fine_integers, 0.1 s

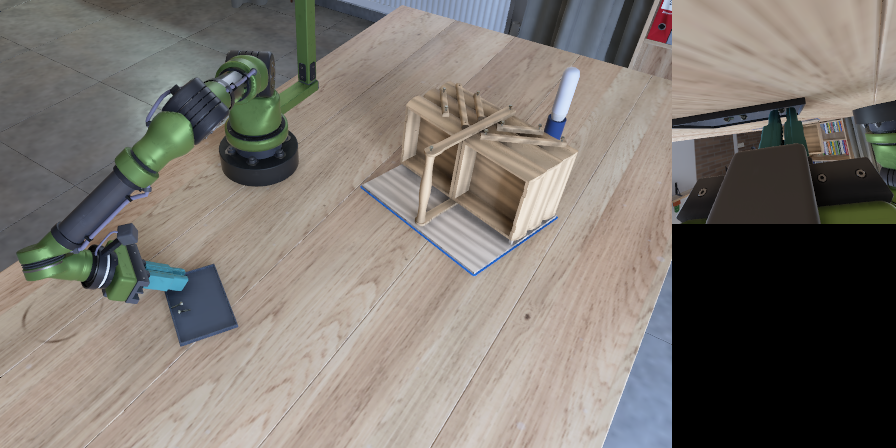R 117 -355 782, 37 70 -61, -88 47 0, 8. Camera 708 -728 1533, -41 59 -69, 82 57 1
11709,-35483,78157,-11751,19724,5824,761

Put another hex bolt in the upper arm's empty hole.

11707,-35485,78257,-11765,19730,5811,1681
